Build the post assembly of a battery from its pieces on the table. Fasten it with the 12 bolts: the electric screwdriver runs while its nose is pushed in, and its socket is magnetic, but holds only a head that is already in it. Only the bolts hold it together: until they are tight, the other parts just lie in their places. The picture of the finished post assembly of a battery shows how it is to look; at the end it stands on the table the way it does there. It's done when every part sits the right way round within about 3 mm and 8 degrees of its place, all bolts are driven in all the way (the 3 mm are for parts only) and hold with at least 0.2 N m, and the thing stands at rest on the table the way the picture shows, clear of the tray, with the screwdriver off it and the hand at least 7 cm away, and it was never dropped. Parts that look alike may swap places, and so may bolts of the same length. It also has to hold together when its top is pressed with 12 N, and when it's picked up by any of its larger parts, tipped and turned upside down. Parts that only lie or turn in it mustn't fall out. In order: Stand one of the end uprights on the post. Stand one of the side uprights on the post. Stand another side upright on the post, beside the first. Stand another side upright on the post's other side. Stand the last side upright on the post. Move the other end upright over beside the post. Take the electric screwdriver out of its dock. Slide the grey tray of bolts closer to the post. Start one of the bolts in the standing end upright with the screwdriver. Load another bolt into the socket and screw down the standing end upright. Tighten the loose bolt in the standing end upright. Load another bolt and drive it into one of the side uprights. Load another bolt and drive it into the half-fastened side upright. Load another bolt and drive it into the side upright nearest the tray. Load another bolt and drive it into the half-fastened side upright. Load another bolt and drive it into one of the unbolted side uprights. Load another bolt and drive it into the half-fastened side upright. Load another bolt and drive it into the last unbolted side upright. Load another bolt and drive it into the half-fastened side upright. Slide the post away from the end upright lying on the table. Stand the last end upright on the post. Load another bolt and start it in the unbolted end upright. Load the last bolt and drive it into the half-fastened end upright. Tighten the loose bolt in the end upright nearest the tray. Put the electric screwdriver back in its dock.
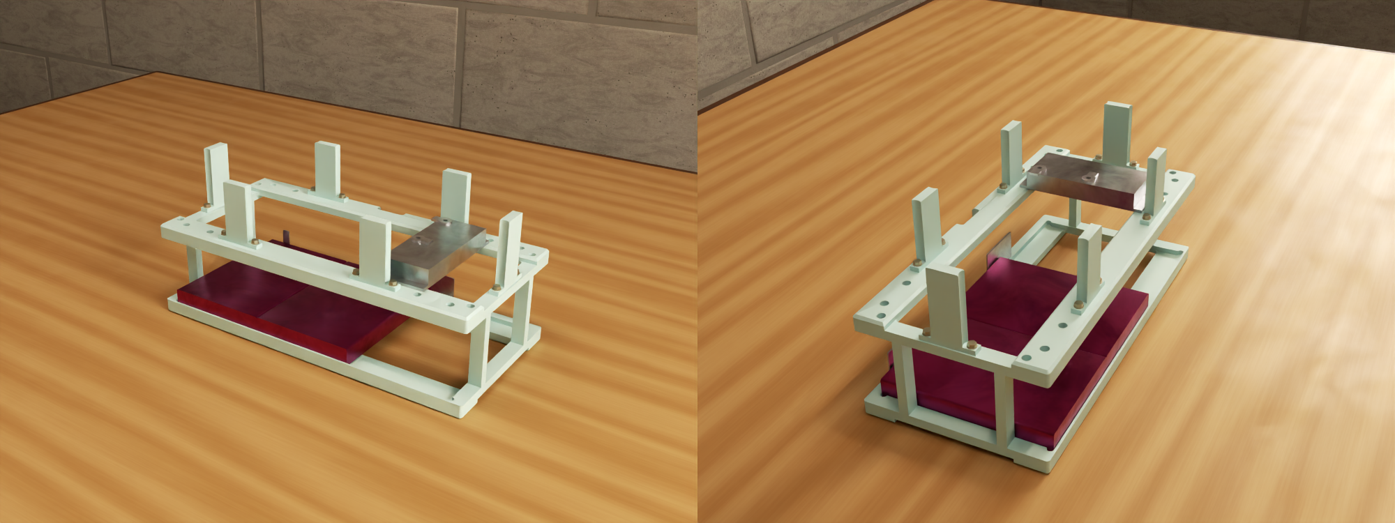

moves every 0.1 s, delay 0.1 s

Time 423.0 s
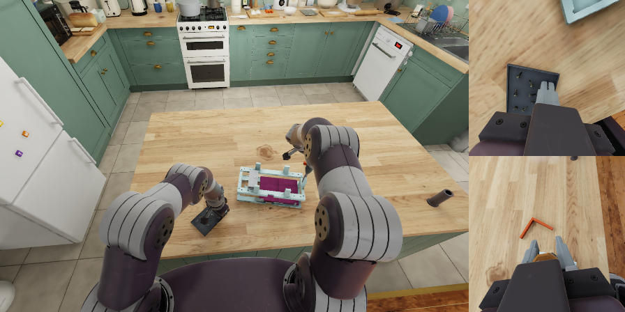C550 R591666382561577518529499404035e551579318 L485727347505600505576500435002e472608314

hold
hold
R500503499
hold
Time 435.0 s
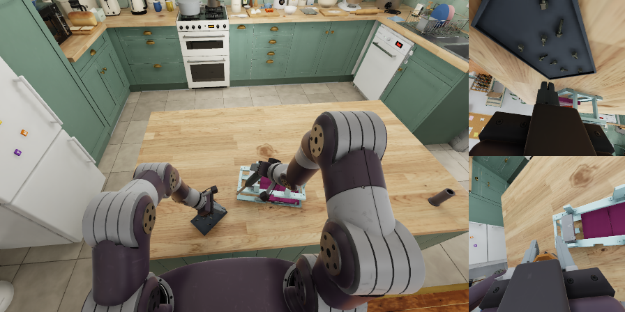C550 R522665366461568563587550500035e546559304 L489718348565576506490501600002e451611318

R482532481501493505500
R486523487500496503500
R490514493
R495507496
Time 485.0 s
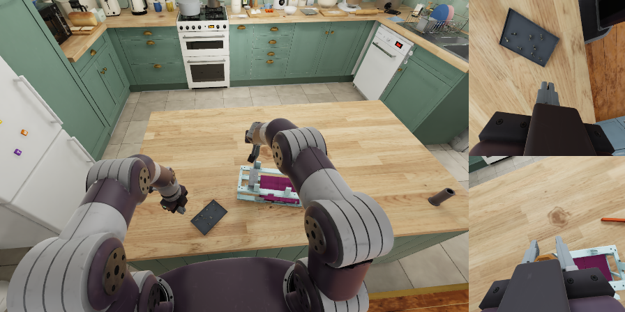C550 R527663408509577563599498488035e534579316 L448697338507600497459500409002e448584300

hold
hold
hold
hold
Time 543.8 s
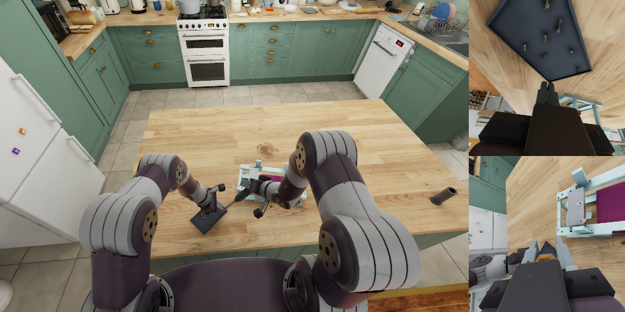C550 R513678359451565559583556508035e543574308 L488715348548588504491500600002e458601318

R497502499
R497502499
hold
R498500499
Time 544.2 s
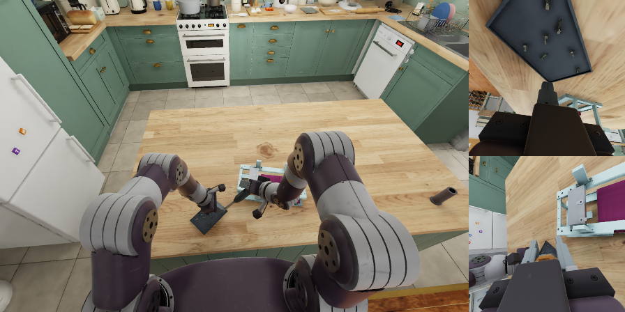C550 R513679359451565559583555508035e543575309 L488715348548588504491500600000e458601318

R499499499
R500497499
R500496499 L501499500
R500495499
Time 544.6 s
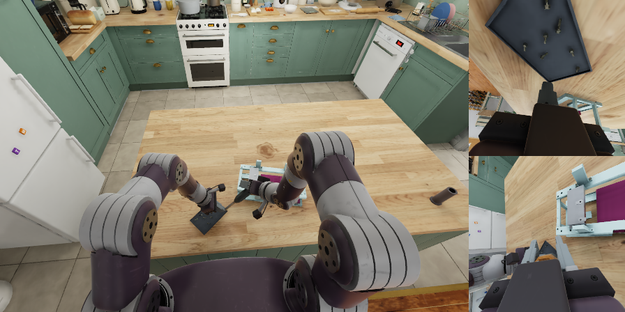C550 R513679359452565558583555508035e543574308 L488715348548588505491500600000e458601318

R500499499500500500500 L500499499500500500500
hold
hold
hold
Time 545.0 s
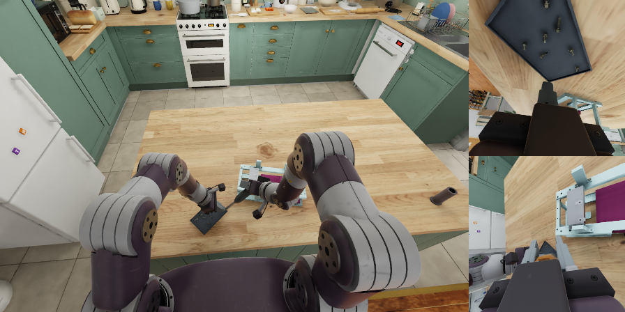C550 R513679359452565559584554508035e543574308 L488715348548588504491500600000e458601318

hold
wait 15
L499499499500500500514
L499499499500500500508
hold
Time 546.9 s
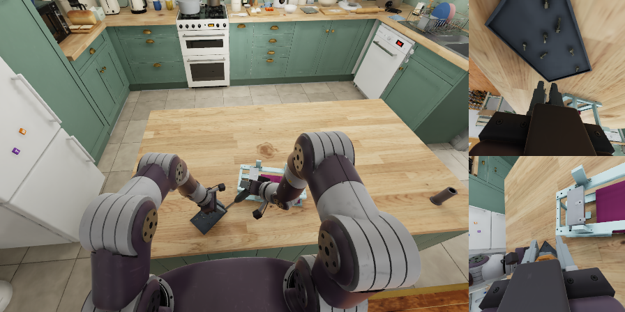C550 R513679359452565559584554508035e543574308 L488715348548588504491500600014e458601318

hold
hold
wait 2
R502495499
R505490498
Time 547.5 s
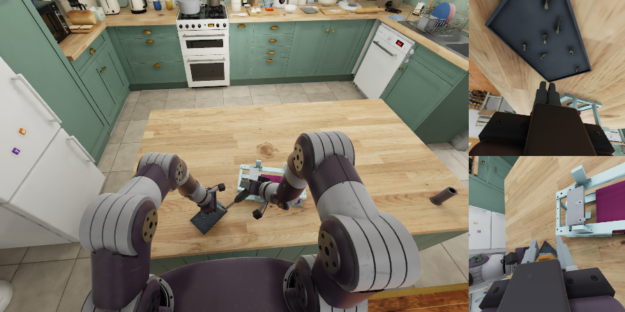C550 R513679359452565559584554508035e543574308 L488715348548588504491500600006e458601318

R507484500498500500500
R508480503495499499500
R506479506493499496500 L500499499502503501500
R502481507493499494500 L498500500504508502500
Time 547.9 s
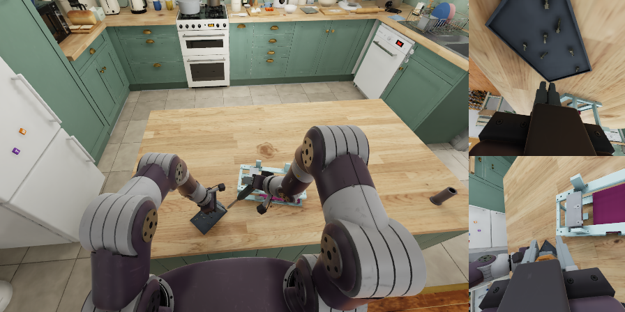C550 R516672360452569555584553506035e545569306 L488715348548588504491500600006e458601318

R499483508493500493500 L495501501507517504500
R499483509494500491500 L493501501511527506500
R499483508495501490500 L491502502514534507500
R500484508497502490500 L491502503515538508500
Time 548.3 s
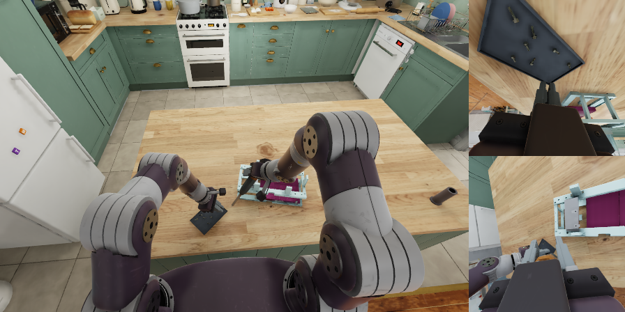C550 R516666364462580547590543502035e543559304 L486716348543590502523487597006e458601318

R500485508499502489500 L490502503514540509500
R500484508500502489500 L490501504514540509500
R500484508501503490500 L490501504513540509500
R500484507502504490500 L490502504513541509500
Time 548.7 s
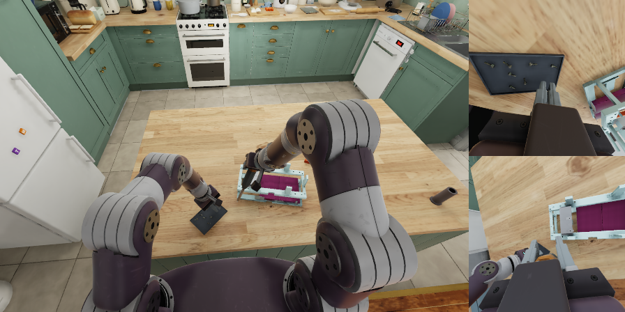C550 R517660368477586546596527498035e539554302 L482717350531595499575476562006e459601318

R500484507503504490500 L490502504512541509500
R500485507504503491500 L490501503510541509500
R500486507505503492500 L490501504509541509500
R501486507505504492500 L490502504509541509500
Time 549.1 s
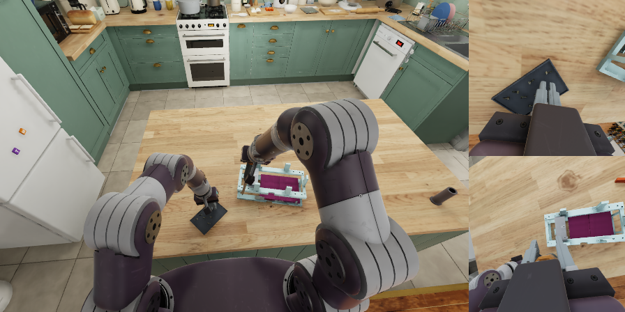C550 R517653372492585552599513494035e536551298 L477718352519598500598481501006e461601318

R501486507506504492500 L490501504508540509500
R500486506507504493500 L491500504506537508500
R504494504507503494500 L493500503505529507500
R511508502504502496500 L495500501503519505500
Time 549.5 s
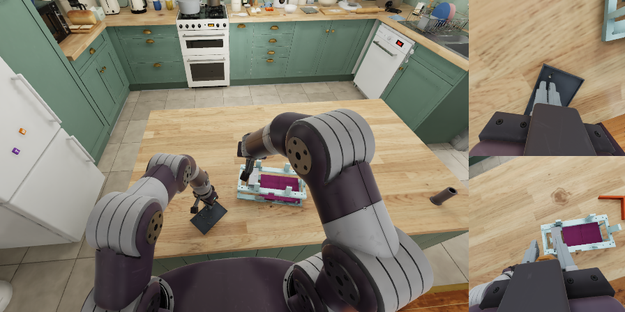C550 R517648375505580560599502489035e534553294 L473719355508600503584495445006e463602317

R512515500502501498500 L498500500502510503500
R508514498
R504509497 L500499499500500500500
hold
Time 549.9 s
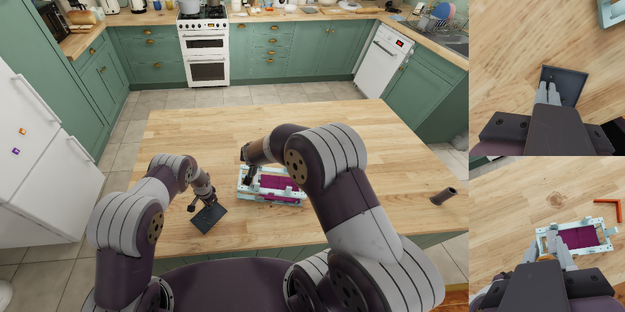C550 R521654376508578562599499488035e534559294 L472719355505600505576500435006e463602317

L499499499
R500499498
hold
hold
hold
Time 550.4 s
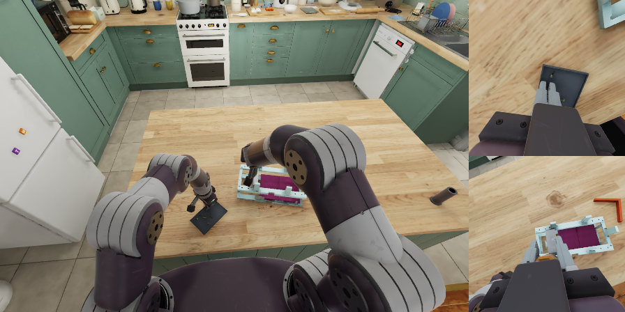C550 R522655376508578562599499488035e534560294 L472719355505600505576499435006e463602317

hold
hold
hold
hold
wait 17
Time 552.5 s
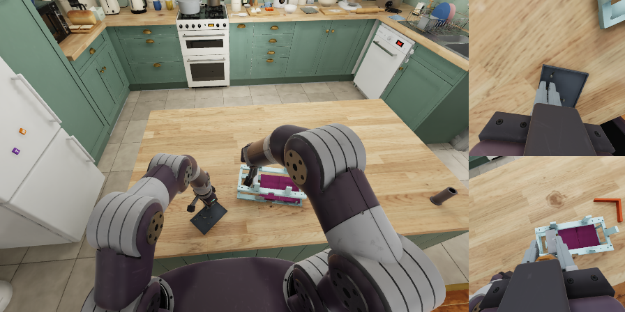C550 R522655376508578562599499488035e534560294 L472719355505600505576499435006e463602317

hold
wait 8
L500500498500502500500
L501501497500505500500
L501502498500505500500
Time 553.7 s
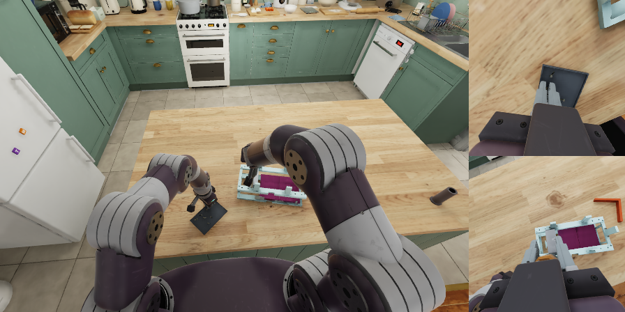C550 R522655376508578562599499488035e534560294 L472719355505600505575499434006e463602317

L501503499500503500500
L500503499
L500503499
L500502499
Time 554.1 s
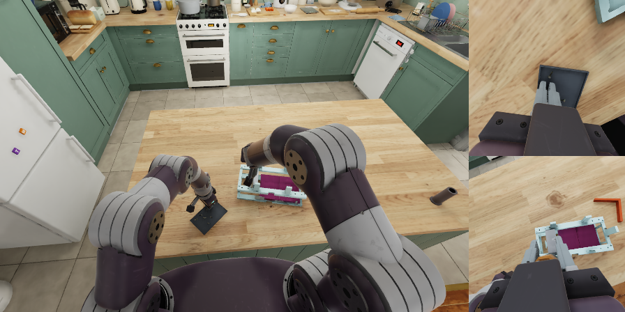C550 R522655376508578562599499488035e534560294 L472721355505600504572499430006e464603318

L500501499
L500501499
L500501499
hold
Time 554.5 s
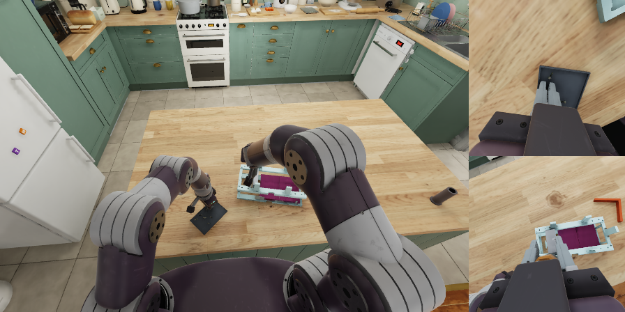C550 R522655376508578562599499488035e534560294 L472722355505600504572499430006e464604318

L500500499
L500501499
L500501498
L500499499
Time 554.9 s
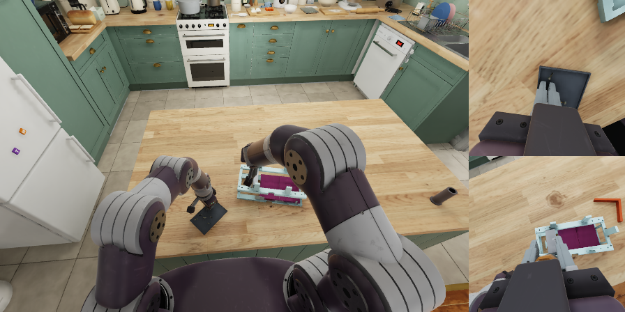C550 R522655376508578562599499488035e534560295 L472723355505600504572499430006e464605318

hold
hold
hold
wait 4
L499500499501500500494
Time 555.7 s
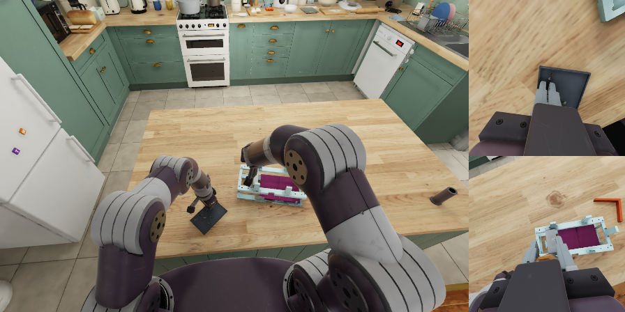C550 R522655376508578562599499488035e534560294 L472723355505600504572499430006e464605318

hold
hold
L500500498
hold
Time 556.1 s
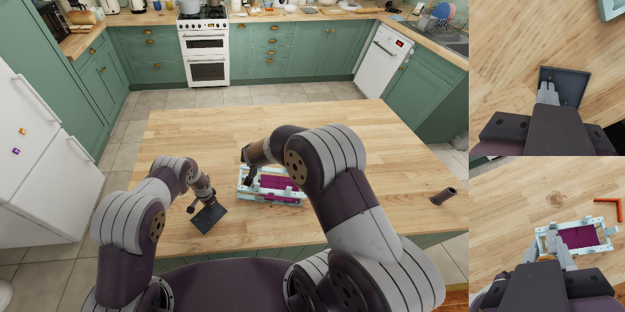C550 R522655376508578562599499488035e534560295 L472723355505600505572500430002e464605318

hold
hold
hold
hold
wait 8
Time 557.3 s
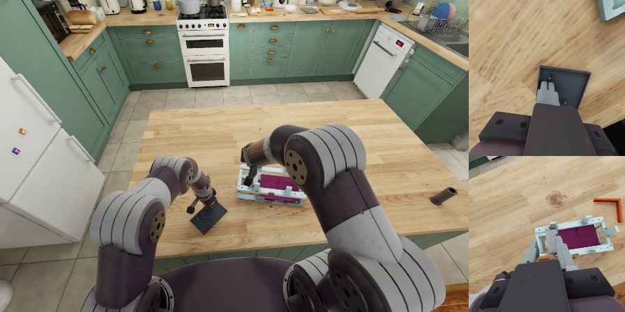C550 R522655376508578562599499488035e534560295 L472723354505600505572500430002e464605318

hold
hold
hold
hold
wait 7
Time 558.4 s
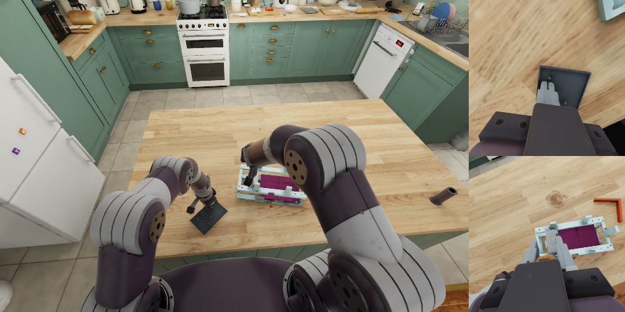C550 R522655376508578562599499488035e534560294 L472723354505600505572500430002e464605318

hold
hold
hold
hold
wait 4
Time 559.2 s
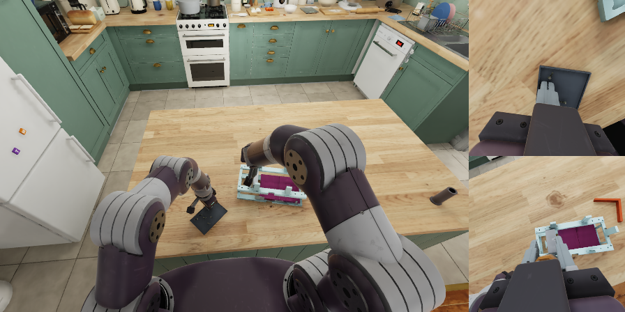C550 R522655376508578562599499488035e534560294 L472723354505600505572500430002e464605318

hold
R501499498
R503499498
R503500498
R503501498
R502501498
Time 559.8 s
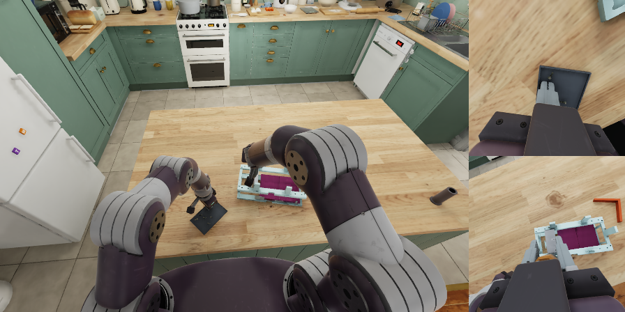C550 R522655376508578562599499488035e534560294 L472723355505600505572500430002e464605318

R500501498
R500501499
R500501499
hold
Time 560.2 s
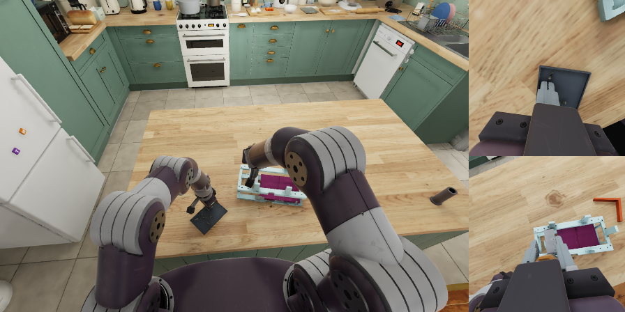C550 R523657376508578562599499488035e535561295 L472723354505600505572500430002e464605318

R500500498
R500500498
hold
R500500499
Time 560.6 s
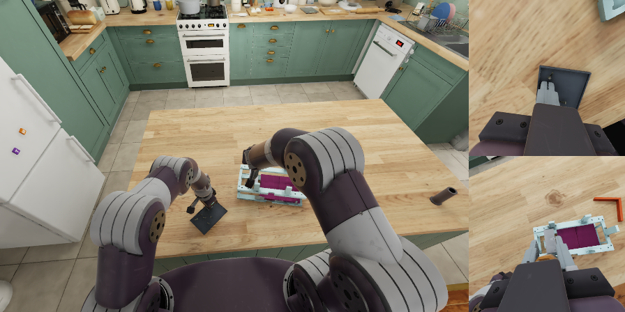C550 R523657376508578562599499488035e535561295 L472723354505600505572500430002e464605318

hold
R500500498
R499500498
R499500498
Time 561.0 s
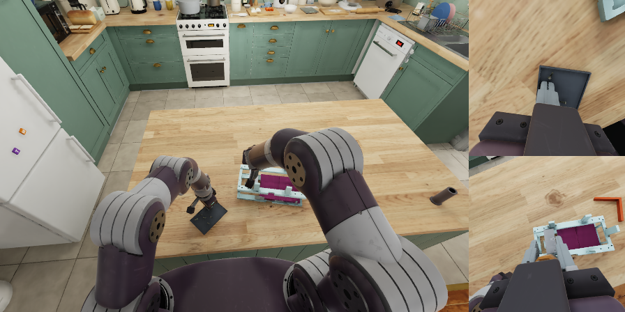C550 R523658376508578562599499488035e534562295 L472723354505600505572500430002e464605318

R500500499
hold
R500499499
R500500498
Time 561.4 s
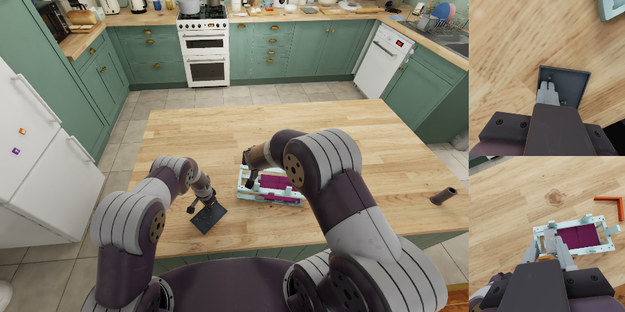C550 R523659376508578562599499488035e534562295 L472723354505600505572500430002e464605318

hold
R500498499 L500499499
R500498499
hold
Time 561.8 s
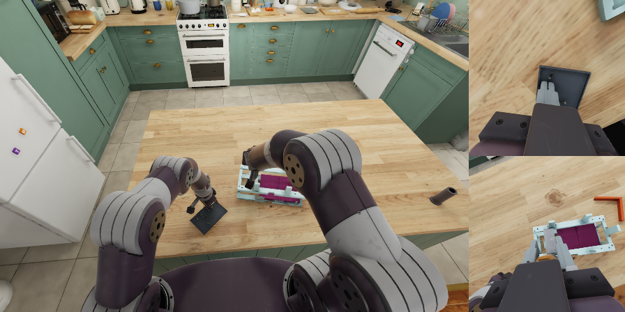C550 R523659376508578562599499488035e534563295 L472723354505600505572500430002e464605318

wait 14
R500499498
R500501498
R499504498
R500507498
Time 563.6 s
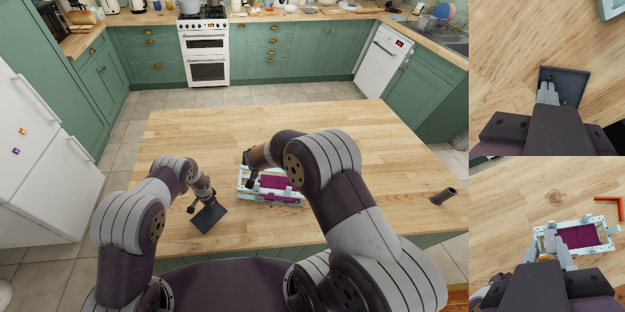C550 R523659376508578562599499488035e534563295 L472723355505600505572500430002e464605318

hold
R500504499
hold
hold
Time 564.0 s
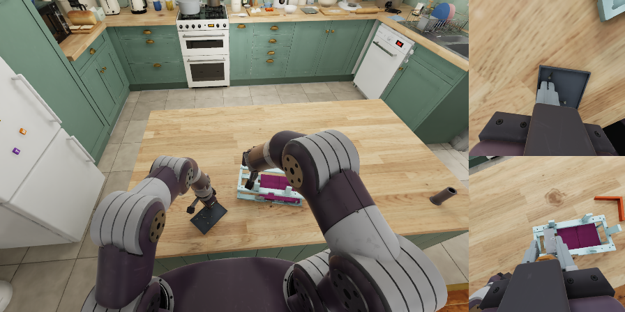C550 R523660376508578562599499488035e534563296 L472723355505600505572500430002e464605318

hold
hold
hold
R500503499
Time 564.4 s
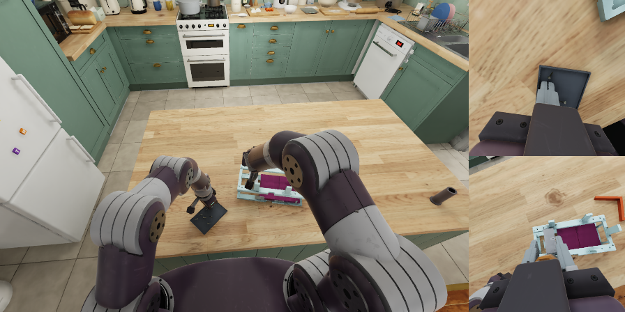C550 R523660376508578562599499488035e534564296 L472723355505600505572500430002e464605318

hold
hold
hold
R500503498
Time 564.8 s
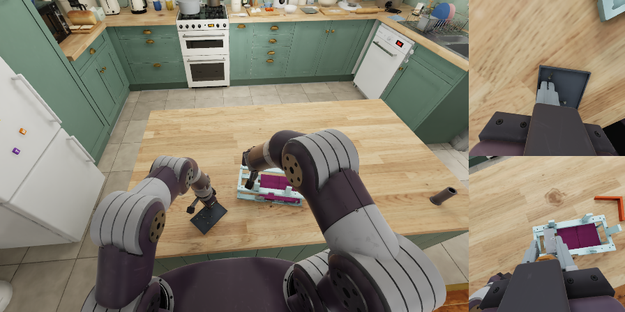C550 R523660376508578562599499488035e534563296 L472723355505600505572500430002e464605318

hold
R500503499
hold
hold
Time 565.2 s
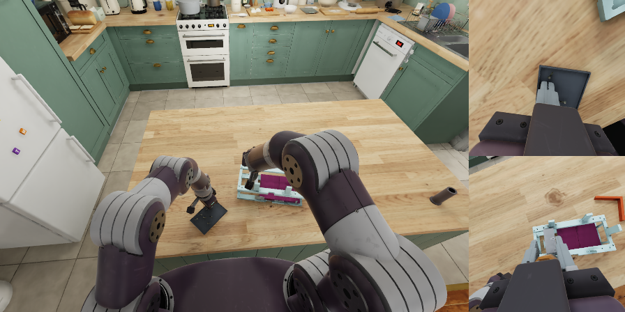C550 R523660376508578562599499488035e534564296 L472723355505600505572500430002e464605318

R500504498
hold
hold
R500502499
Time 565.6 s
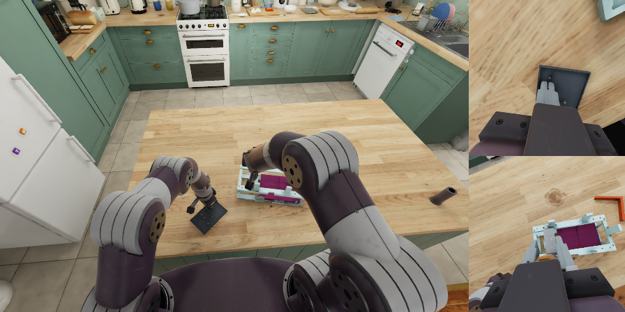C550 R523660376508578562599499488035e534564296 L472723355505600505572500430002e464605318

R500503499
hold
hold
hold
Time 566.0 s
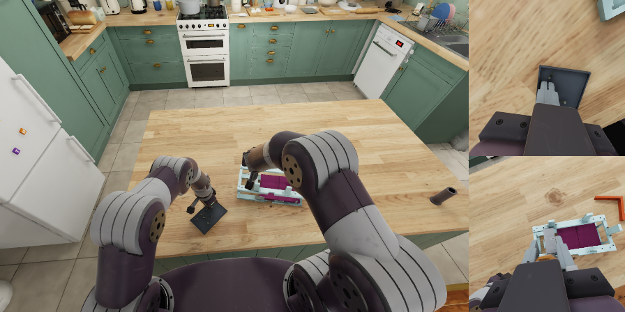C550 R523660376508578562599499488035e534564296 L472723355505600505572500430002e464605318

hold
R500503498
hold
hold
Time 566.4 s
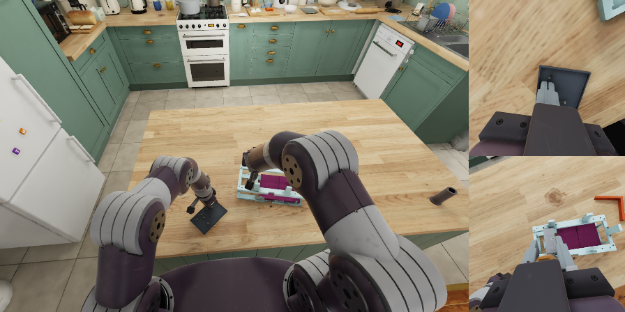C550 R523661376508578562599499488035e534564296 L472723355505600505572500430002e464605318

R500504499
hold
hold
hold
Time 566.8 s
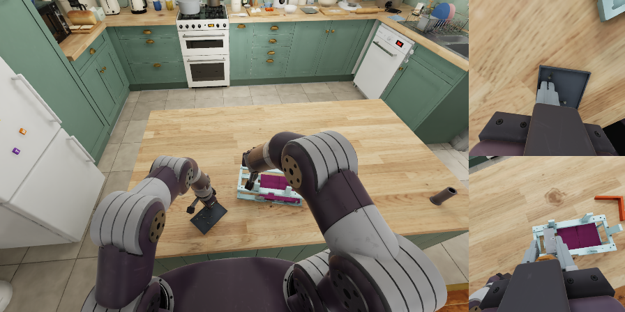C550 R523661376509578562599499488035e534564296 L472723355505600505572500430002e464605318

R500503498
hold
hold
hold
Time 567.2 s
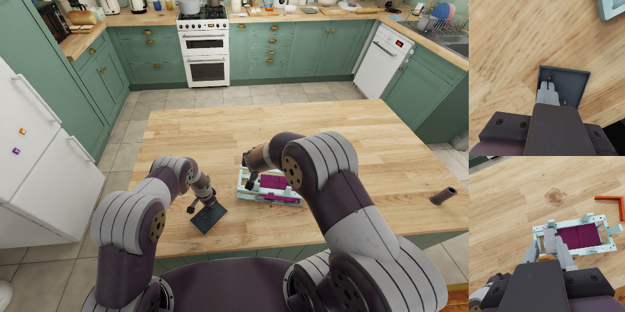C550 R523661376508578562599499488035e534564296 L472723355505600505572500430002e464605318

hold
Re489479532
hold
hold
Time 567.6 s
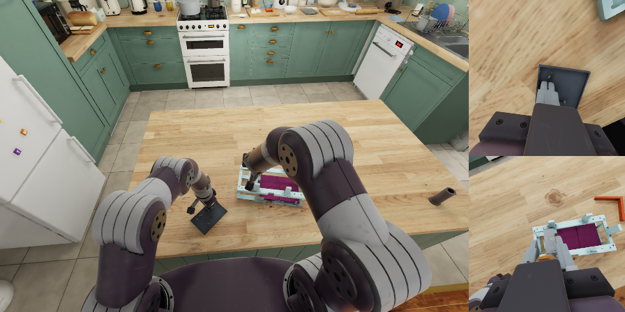C550 R523662376508577563599500488035e533563300 L472725355505600505572500430002e464607319

hold
hold
hold
hold
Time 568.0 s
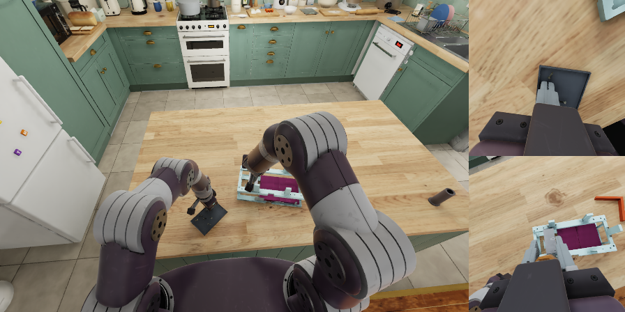C550 R523663376508577563599499488035e531561303 L472725355505600505572500430002e464607319

hold
hold
hold
hold
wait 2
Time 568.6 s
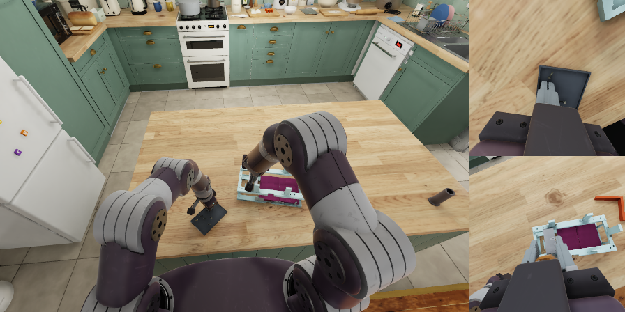C550 R523663376509577563599499488035e531561303 L472725355505600505572500430002e464607319

hold
hold
hold
hold
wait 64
